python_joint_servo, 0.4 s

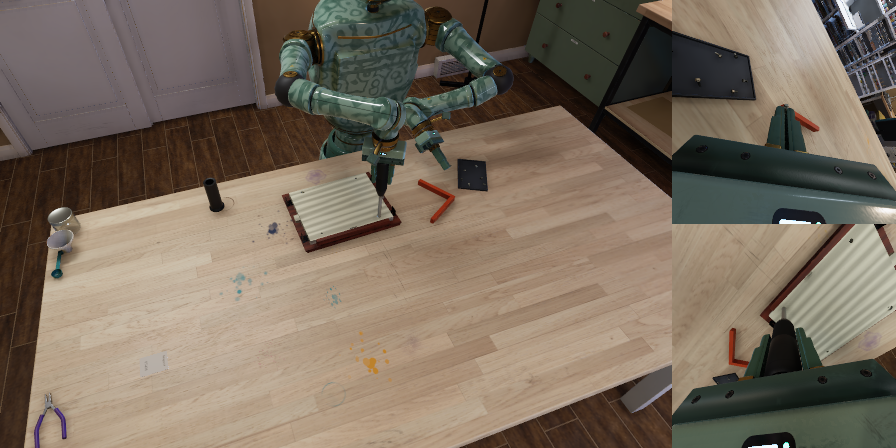R joints 113 25 -93 70 -120 114 38, 624 -161 185, 0 0 -100, -51 -86 0, 33. L joints 94 21 -109 120 71 -138 26, 536 102 84, 83 25 -50, 52 -70 50, 2. Torso joints 212. Base. Camera 1466 -570 1030, -64 20 -74, 32 95 -1
right.servo_j([1.968, 0.428, -1.622, 1.214, -2.101, 1.989, 0.663])
right.gripper.move(0.033)
left.servo_j([1.642, 0.359, -1.897, 2.100, 1.246, -2.410, 0.461])
left.gripper.move(0.002)
torso.move(0.212)
base.move(0.000, 0.000, 0.000)

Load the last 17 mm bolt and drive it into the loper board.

right.servo_j([1.967, 0.428, -1.623, 1.212, -2.100, 1.989, 0.663])
right.gripper.move(0.000)
left.servo_j([1.690, 0.255, -2.109, 2.134, 1.056, -2.522, 0.236])
left.gripper.move(0.000)
